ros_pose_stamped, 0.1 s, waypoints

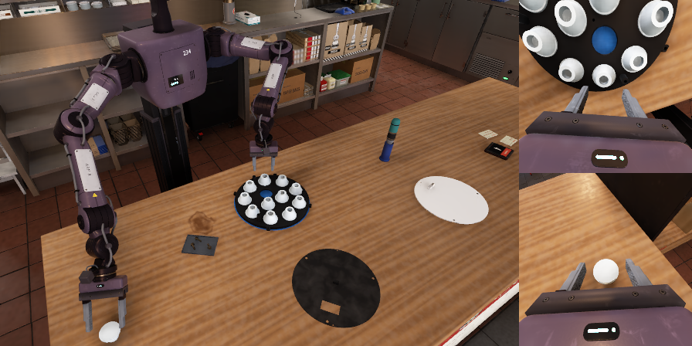R 640 -660 65, 55 -44 -71, -62 -79 0, 74. L 485 105 78, 1 0 -100, -71 -71 0, 63. Base. Camera 1216 -661 928, -54 55 -64, 71 70 0
right_pose: {position: {x: 0.6399, y: -0.6600, z: 0.0645}, orientation: {x: 0.875, y: -0.301, z: 0.359, w: 0.125}}
right_gripper: {position: 0.0738}
left_pose: {position: {x: 0.4845, y: 0.1052, z: 0.0785}, orientation: {x: -0.924, y: 0.382, z: -0.003, w: 0.000}}
left_gripper: {position: 0.0628}
base: {forward: 0.0000, left: 0.0000, turn_left: 0.000}

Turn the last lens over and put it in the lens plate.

right_pose: {position: {x: 0.6414, y: -0.6585, z: 0.0346}, orientation: {x: 0.876, y: -0.303, z: 0.355, w: 0.122}}
left_pose: {position: {x: 0.4848, y: 0.1062, z: 0.0781}, orientation: {x: -0.924, y: 0.382, z: -0.001, w: -0.002}}
base: {forward: -0.0001, left: -0.0006, turn_left: 0.000}
